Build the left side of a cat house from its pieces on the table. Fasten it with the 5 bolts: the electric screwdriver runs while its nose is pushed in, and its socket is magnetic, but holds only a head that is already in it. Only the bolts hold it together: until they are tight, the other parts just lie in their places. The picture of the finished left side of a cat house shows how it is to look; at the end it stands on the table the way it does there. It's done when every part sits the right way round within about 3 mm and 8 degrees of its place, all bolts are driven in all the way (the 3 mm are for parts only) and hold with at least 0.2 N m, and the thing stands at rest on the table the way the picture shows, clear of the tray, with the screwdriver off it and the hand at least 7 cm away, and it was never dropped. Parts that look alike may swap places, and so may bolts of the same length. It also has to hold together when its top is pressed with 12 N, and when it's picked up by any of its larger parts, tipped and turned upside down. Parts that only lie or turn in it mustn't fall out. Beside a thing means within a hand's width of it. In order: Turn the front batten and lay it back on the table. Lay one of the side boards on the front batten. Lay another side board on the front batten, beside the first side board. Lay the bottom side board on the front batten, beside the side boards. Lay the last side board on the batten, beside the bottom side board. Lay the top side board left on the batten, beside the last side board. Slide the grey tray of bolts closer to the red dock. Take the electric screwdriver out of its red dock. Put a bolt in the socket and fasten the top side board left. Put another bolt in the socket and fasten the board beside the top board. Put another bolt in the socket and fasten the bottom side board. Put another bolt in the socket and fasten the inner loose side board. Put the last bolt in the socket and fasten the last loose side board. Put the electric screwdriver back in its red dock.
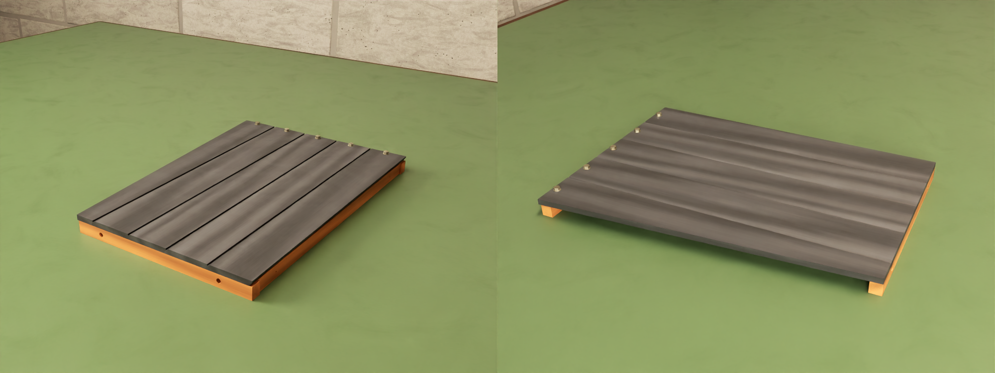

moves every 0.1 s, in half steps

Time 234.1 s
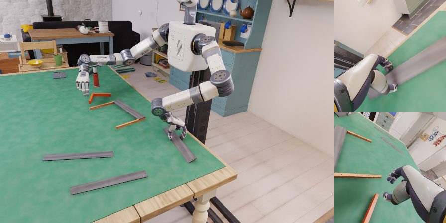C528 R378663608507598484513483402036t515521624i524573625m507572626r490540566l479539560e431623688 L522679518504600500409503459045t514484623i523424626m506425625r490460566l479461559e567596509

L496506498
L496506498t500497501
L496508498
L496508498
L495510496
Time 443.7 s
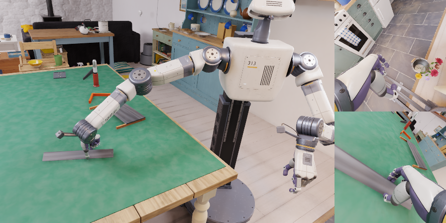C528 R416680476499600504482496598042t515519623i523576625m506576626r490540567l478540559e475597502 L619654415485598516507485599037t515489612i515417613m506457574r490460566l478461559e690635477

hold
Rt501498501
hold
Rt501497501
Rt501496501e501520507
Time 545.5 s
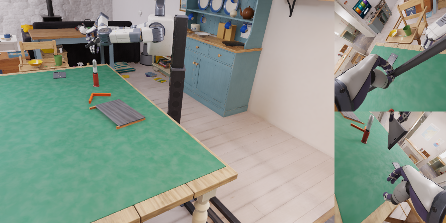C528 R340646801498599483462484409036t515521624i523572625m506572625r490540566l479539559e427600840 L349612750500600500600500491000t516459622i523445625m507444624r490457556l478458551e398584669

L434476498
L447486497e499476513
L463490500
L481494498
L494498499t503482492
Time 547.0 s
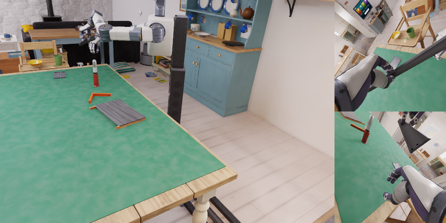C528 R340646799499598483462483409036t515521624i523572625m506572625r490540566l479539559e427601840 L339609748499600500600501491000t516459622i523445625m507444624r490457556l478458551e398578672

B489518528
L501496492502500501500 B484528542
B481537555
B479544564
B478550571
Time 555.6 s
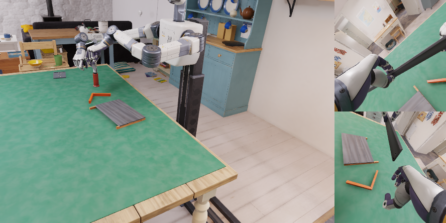C528 R366637646518598498492499400028t516516607i516575607m506544574r490540566l479539559e406597736 L394610598481597486588523543000t517459623i523445625m507444624r490457556l478458551e482583560

R553474442520528483500t499500500i500499500 L572512437482498523500
R552482444520528483500t500503499i500496499m500500498r500500498l500500499 L565520445482498523500m498507497
R552490444520528483500t500502499i500499500m501500500r501500500l500500501 L557528457479498524500
R550498443520528483500t501502499i500501500m500500501l500500501e487486455 L551536467478498526500e555528467
R550500443520528483500m500500501r500500501l500500501 L549542477477498527500i498512494
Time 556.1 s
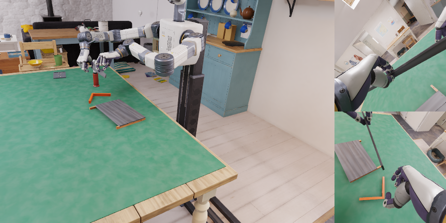C528 R380634632534594509469520407025t516519606i516574607m506544574r490540566l479539560e403593727 L409616586461587469579548538000t516459623i523445625m505444625r490457556l478458551e500589546

R550500443520526483500 L546544483479496528500
R553504442521528481500 L543546490479496528500
R553510442521528481500 L537550494477496527500i498512495e527542498
R553516442520528483500 L531556504475498528500
R552526444520526483500 L523564518477498529500
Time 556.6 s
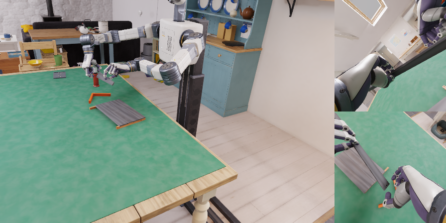C528 R393636618551585515453541422025t516519606i516575607m506544574r490540566l479539560e402592712 L418628584443567453563572527000t516459623i524445625m505444625r490457556l478458551e508600545

R552534444520528483500 L514574534477498529500e482566536
R551542446520528483500 L505580545477496529500
R548542449520526484500e511510439 L500576552477498527500m500508496
R543538455517522486500 L498566549481498524500
R535528465513518490500 L498552540485498520500e487558551
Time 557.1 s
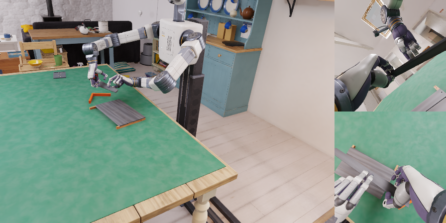C528 R406645605565574515445560442025t516519606i516575607m506544574r490540566l479539560e404595696 L418645595431543441544589514000t516459623i524445625m506444625r490457556l478458551e502616557

R525520476509512493500 L499540528490498513500
R513510486506508496500 L500524515495500507500e505532524
R505504493
L499502502
hold
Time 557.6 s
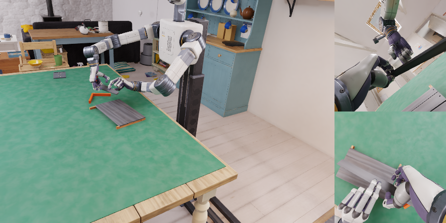C528 R409647603568572515444564447025t516519606i516575607m506544574r490540566l479539560e405596692 L418649598430538440540591511000t516459623i524445625m506444625r490457556l478458551e502624562

hold
R500500500
hold
L501500498499500502500
hold
Lt503482492
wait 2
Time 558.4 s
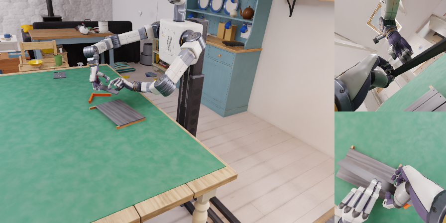C528 R409647603568572515444564447025t516519606i516575607m506544574r490540566l479539560e405596692 L418649598429537440539591510000t516459623i524445625m506444625r490457556l478458551e502624562

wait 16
Li497512495
hold
hold
hold
hold
hold
hold
hold
hold
hold
hold
hold
hold
R502502501498500499500
R503508503
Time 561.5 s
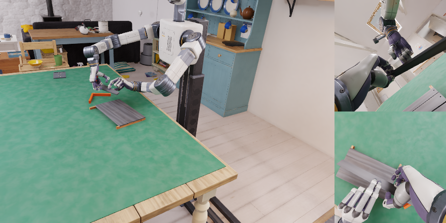C528 R409647603568572514444563446025t516519606i516575607m506544574r490540566l479539560e405597692 L418649598429537440539591510000t516459623i523445625m506444625r490457556l478458551e502624562

R507514505496502498500
R510518507496502498500
R513520505496502498500
R511518505
R509514504498500499500
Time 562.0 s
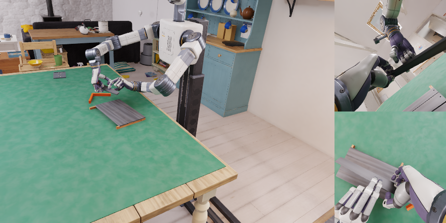C528 R411651604569572512444563446025t516519606i516575607m506544574r490540566l479539560e405600695 L418649598429537440539591510000t516459623i523445625m506444625r490457556l478458551e502624562

R507512503
R504508502
R502506501
hold
hold
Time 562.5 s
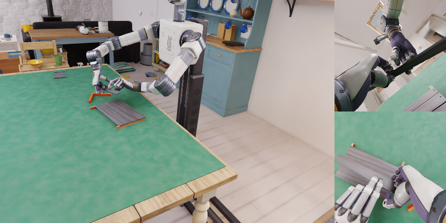C528 R412653605569571511444562445025t516519606i516575607m506544574r490540566l479539560e406601696 L418649598429537440539591510000t516459623i523445625m506444625r490457556l478458551e502624562

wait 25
Lt502482492
hold
hold
hold
hold
hold
hold
Lm500509495
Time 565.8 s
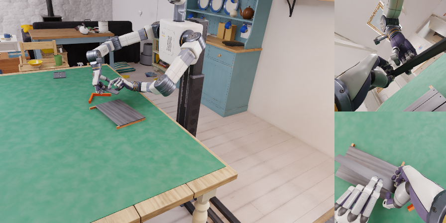C528 R412653605569571511444562445025t516519606i516575607m506544574r490540566l479539560e406601696 L418649598429537440539591510000t516459623i523445625m506444625r490457556l478458551e502624562

hold
hold
Lm499508496
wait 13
Lt503481491
hold
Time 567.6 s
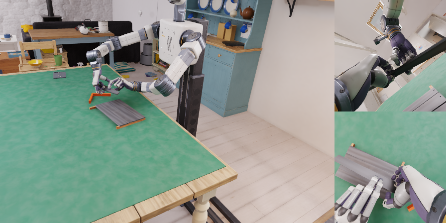C528 R412653605569571511444562445025t516519606i516575607m506544574r490540566l479539560e406601696 L418649598429537440539591510000t516459623i523445625m506444624r490457556l478458551e502624562

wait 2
Lt503482492
hold
Rt500502500i500498500
Rt501510500i501491500
Rt500502500i500497500m500500499r500500499l500500499
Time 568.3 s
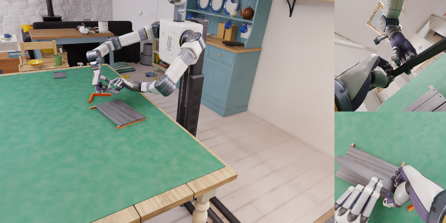C528 R412653605569571511444562445018t517524606i517570607m506544574r490540566l479539560e406601696 L418649598429537440539591510000t516459622i523445625m506444624r490457556l478458551e502624562

Rt501505499i501495499m500500497r500500497l500500497
Rt500506498i501494497
Rm500500497r500500497l501500497
Rt500508498i501492497m500500497r500500497l501501498
Ri501492498m500500497l501501498
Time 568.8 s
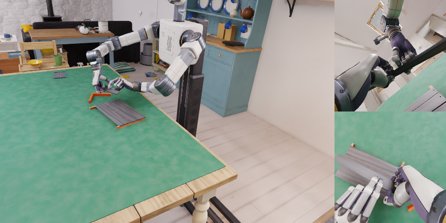C528 R412653604569571511444563445015t517526606i517568606m506544570r490540562l479540556e406601696 L418649598429537440539591510000t516459622i523445625m506444624r490457556l478458551e502624562

Rt501508497m500500497r500500497l500500498
Rt501509497i501491498m500500497l500500498
Rm500500497r500501497l500500498
Rm500500497r500501497l500500498
Rt501509496m500500497l500501498
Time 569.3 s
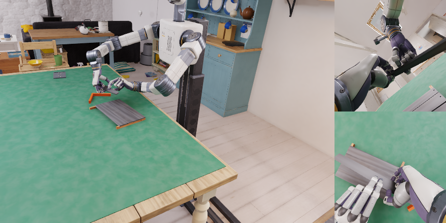C528 R412653604569571511444563445015t517526607i517568607m506544566r490541558l479540553e406601696 L418649598429537440539591510000t516459622i523445625m506444624r490457556l478458551e502624562

Rm500501498r500501498 Li498511495
Rm500501498l500501499
Rr500501499l500501499
Rr500502499
hold
hold
hold
hold
hold
hold
hold
hold
hold
Lt502481491
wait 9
Rt500510496
hold
hold
hold
hold
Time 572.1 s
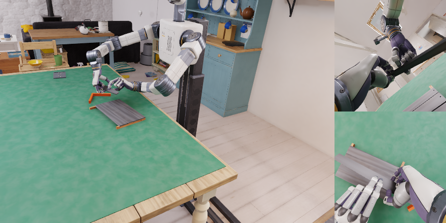C528 R412653604569571511444563445015t517526607i517568607m506545563r490543556l478542551e406601696 L418649598429537440539591510000t515459622i523445624m506444624r490457556l478458551e502624562

Lt503481491
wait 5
Lt503484493i499509497m500507497
Lt501493498i500504499m500503499
Lt500501500i500499500m500499500
Lt500503500i500497500m500497500
L500500500t500504500i500495500m500495500
Lt500516501i500488500m500486500r500502503l500501503
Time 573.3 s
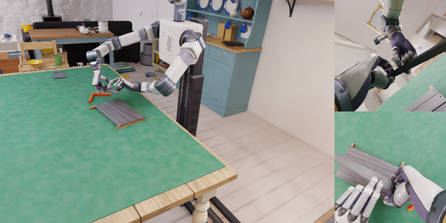C528 R412653605569571511444562445015t517526607i517568607m506545563r490543556l478542551e406601696 L418649598429537440539591510008t516463623i523441625m506440625r490457556l478458551e502624562

Lt499516501i500486500r500501503
Lr500502506l501502506
Lt500506501m500496501r500501503l500501503
Ri501492498
Lr500500502l500500502
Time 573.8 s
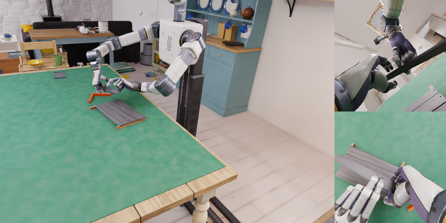C528 R412653605569571511444562445015t517526607i517568607m506545563r490543556l478542551e406601696 L418649598429537440539591510036t515479624i523428625m506428625r490459561l478460556e502624562

hold
hold
L501498503r500500502l500500502
L505498504r500500502e510510502
L514494513e520520504
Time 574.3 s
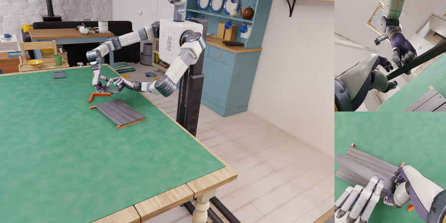C528 R412653605569571511444562445015t517526607i517568608m506545563r490543556l478542551e406601696 L419649598429537440539591510036t515479625i523428625m506427626r490459565l478460559e503624563

L524490519r500501502l501501501e528528505
L533482529e529532508
L538480534e532534512
L533482529e527528514
L524488521
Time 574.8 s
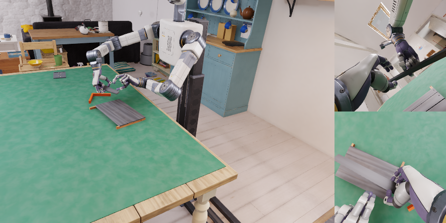C528 R412653605569571511444562445015t517526607i517568608m506545563r490543556l478542551e406601696 L426645605429537440539591511036t515479625i523428625m506427626r490460566l479461560e510632565

L512494512e512512507
hold
hold
Rt501510495
hold
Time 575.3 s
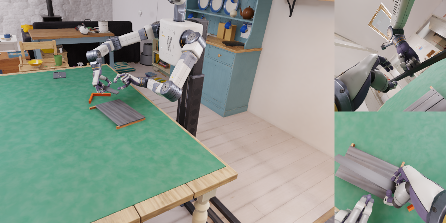C528 R412653605569571511444562445015t517526607i517568608m506545563r490543556l478542551e406601696 L428644606429537440539591510036t515479625i523428625m506427626r490460566l479461560e512633566

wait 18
Ri501492497
hold
Rt501509496
hold
hold
hold
hold
hold
hold
hold
hold
hold
hold
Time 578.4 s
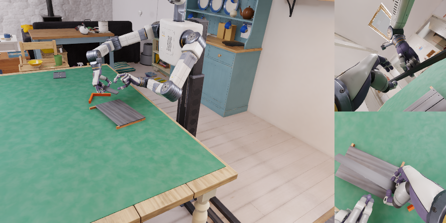C528 R412653605569571511444562445015t517526606i517568608m506545563r490543556l478542551e406601696 L428644606429537440539591510036t515479625i523428625m506427626r490460566l479461560e511633566

R499504491498500504500 L501492494501500498500
R500510480497500507500 L501480487500504496500
R497520462496498514500 L503462477501508492500
R496530444496496520500 L505446467503510488500
R495538424495494526500 L506426455504514486500e525440432
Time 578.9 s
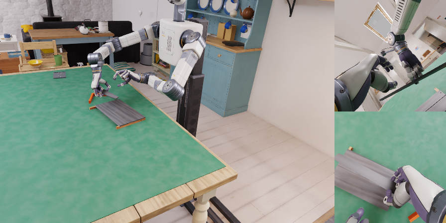C528 R411657598563577511440556443015t517526606i517568608m506545563r490543556l478542551e407602690 L428637603429541443544589509036t515479625i523428625m506427626r490460566l479461560e514629559

R494542413494494530500 L508412447505516483500
R493546405492496534500 L509404443505518483500e543412420
R493546405491496535500 L511404444506520481500
R493544414492496534500 L511404444504520480500
R493540425495496528500 L511408444504520480500e565396441
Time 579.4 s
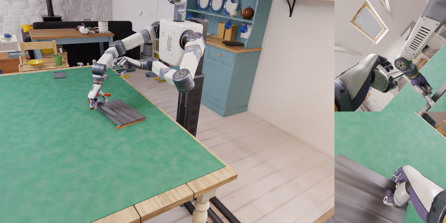C528 R408670573537592508430534437015t517526606i517568608m506545563r490543556l478542551e417603669 L431613588429556458561579504036t515479625i523428625m506427626r490460566l479461560e525607541

R494532443495496522500e540500443 L508418440504520480500
R497522462496498516500 L510436437507520479500
R498510480496500509500 L509460432508522477500
R501504494498500504500 L512482431507524475500
L511498424507526475500
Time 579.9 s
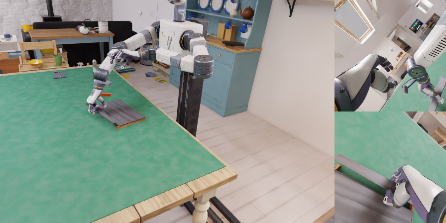C528 R407674566528596507429526435015t517526606i517568608m506545563r490543556l478542551e423603660 L434602572435572473575566494036t515479625i523428625m506427626r490460566l479461560e547584532

L510510421507528473500
L508516425508526475500e559450505
Re500500500 L507512433508522477500
L508512440507520479500e521450502
Re494508504 L506516446506518481500
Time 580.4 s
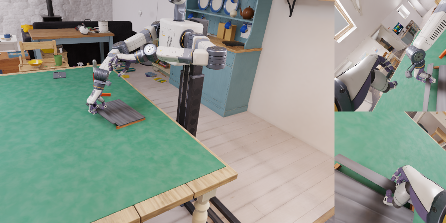C528 R407674567528596507429526435015t517526606i517568608m506545563r490543556l478542551e424603660 L436605557447584489584551482036t515479625i523428625m506427626r490460566l479461560e560573533

L504514450504516484500e501458503
L505528452505516483500
L503534447505518483500e488502497
L506560446506518481500
L506578450505520483500
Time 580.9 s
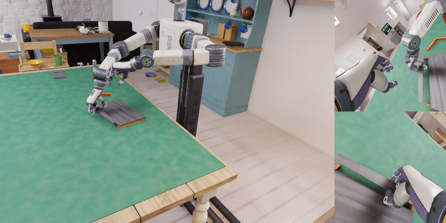C528 R407674566528596507429526435015t517526606i517568608m506545563r490543556l478542551e424602660 L438615542460592501588538471036t515479625i523428625m506427626r490460566l479461560e559570533

L504588454504518484500
L505596457503516484500
L504596454503516484500
L504596454503516484500
L504596454504516484500e450538500
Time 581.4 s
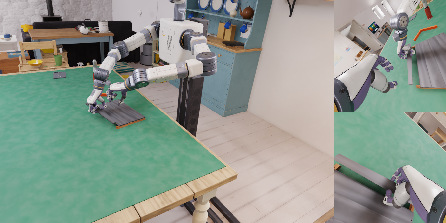C528 R407674566528596507429526435015t517526606i517568608m506545563r490543556l478542551e424602660 L440639531474596509587527459036t515479625i523428625m506427626r490460566l479461560e550581532

L504596454504516484500
L504590456502514486500
L503582462501512487500
L504568469502510490500
L503550477501508492500
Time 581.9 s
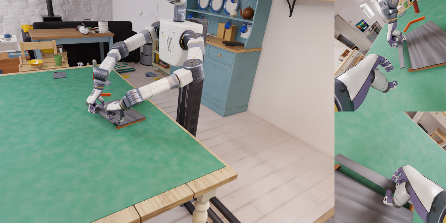C528 R407674566528596507429526435015t517526606i517568608m506545563r490543556l478542551e423603660 L441659522486598514585520450036t515479625i523428625m506427626r490460566l479461560e536591534

L503532484501506494500e467510506
hold
L499504497
hold
L500500500
hold
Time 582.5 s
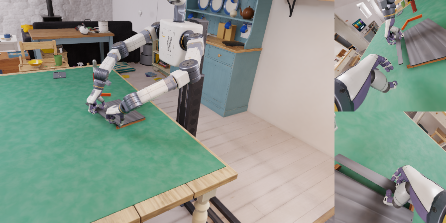C528 R407674566528596507429526435015t517526606i517568608m506545563r490543556l478542551e423603661 L441662520488598515584518449036t515479625i523428625m506427626r490460566l479461560e532592535

hold
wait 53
Ri501491496
hold
hold
Ri501492497
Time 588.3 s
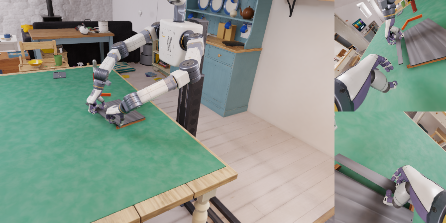C528 R407674566528596507429526435015t517526607i517568607m506545563r490543556l478542551e423603661 L441662520488598514584518449036t515479625i523428625m506427626r490460566l479461560e532592534

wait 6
R502502501
R508504501498498499500
R514510504
R514514508
R513518510
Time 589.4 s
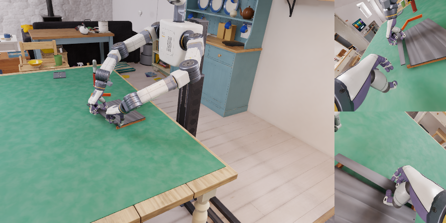C528 R409676567529596506429525434015t517526607i517568607m506545563r490543556l478542551e423605662 L441662520488598514584518449036t515479625i523428625m506427626r490460566l479461560e532592534

R511520511
R509518508
R507516505
R504512502
R502508501
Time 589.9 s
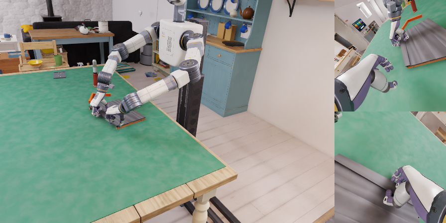C528 R411680569529596506429525434015t517526607i517568607m506545563r490543556l478542551e423607664 L441662520488598514584518449036t515479625i523428625m506427626r490460566l479461560e532592534

R500506500
R500506500t501510496
hold
R500502500i501492498
R502502501
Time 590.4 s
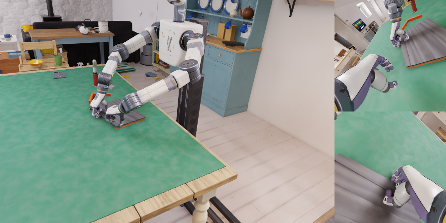C528 R411681569529596506429525434015t517526607i517568607m506545563r490543556l478542551e423608663 L441662520488598514584518449036t515479625i523428625m506427626r490460566l479461560e532592534

hold
hold
R500502500t501510496i501491497
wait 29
Rt501505498i501496499
Rt499500500i500499500
Rt500498500i500502500
Rt500497501i500502500
Rt500497500
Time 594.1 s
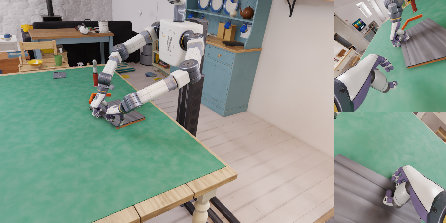C528 R411681569529596506429525434016t517525606i517569608m506545563r490543556l478542551e423608663 L441662520488598514584518449036t515479625i523428625m506427626r490460566l479461560e532592534

Rt500498500
Rt499495500i499504500m500499504r500499503l500499503
Rm500498507r500497506l500498505
Rt499495501m500498507r500498507l501497506
Rm500500506r500499506l500498505
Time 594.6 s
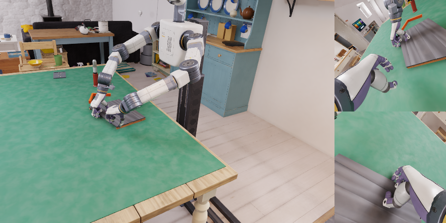C528 R412681569529596506429525434022t516520606i517573608m506543569r490541561l479540556e423608663 L441662520488598514584518449036t515479625i523428625m506427626r490460566l479461560e532592534

Rt499495500i500503500m500501505r500500504l500499504
R500498500t499495500r500500503
hold
Rt500498500m500500501
Rt500501500
Rt501502500
hold
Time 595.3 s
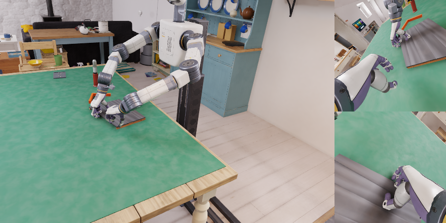C528 R412681569529596506429525434027t516517607i516576608m506544574r490541566l479539559e423608664 L441662520488598514584518449036t515479625i523428625m506427626r490460566l479461560e532592534

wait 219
R500496500
R500488500
R499476502
R498466506t500501500i500499500
R489460515t501513499i501488500
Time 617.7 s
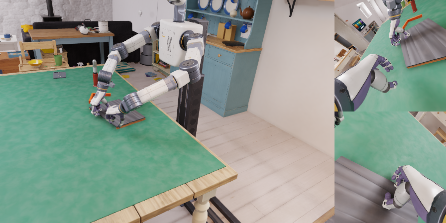C528 R411677569528596506429525434027t516517607i516576608m506544574r490541566l479539559e421606665 L441662520488598515584518449036t515479625i523428625m506427626r490460566l479461560e532592534

R479458528e469474532
R467464547501502503500i501490500
R453470565501504503500
R445480577501504503500
R441484583499504502500t499494500i500497499
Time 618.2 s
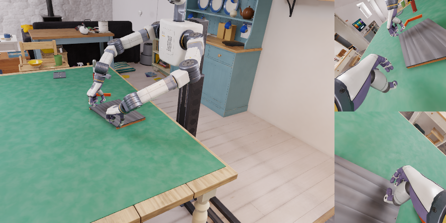C528 R404669580527596506427524436008t517530606i518564608m506543574r490541566l479539559e412601678 L441662520488598515584518449036t515479625i523428625m506427626r490460566l479461560e531592535

R441486588499504502500t500498499i501494498m500500498r500500498l500501498e463486586
R441486588501504503500t500503498i501492496m500500497r500500497l501500497
R442486586500504504500t501507497i502492496m500500497l501500497
R441486588t501507498i501496498m500500497r500500497l501500497
R439486587501504503500t500500502i499507503m500500502r500500502l500500502e483482580
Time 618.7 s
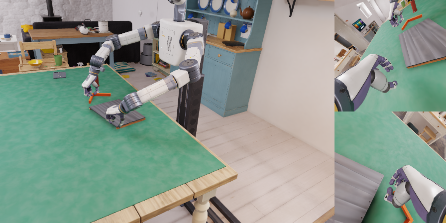C528 R387665604524597504424521438000t518534604i520554604m506543571r490541563l480539556e404599700 L441662520488598515584518449036t515479625i523428625m506427626r490460566l479461560e531592535

R436486588501504503500m500500502r500500502
R437486586500504504500r500499503
R439486587500504504500m500500502r500500502
R441488588500504504500l500500501
R438492589500504504500e501482568
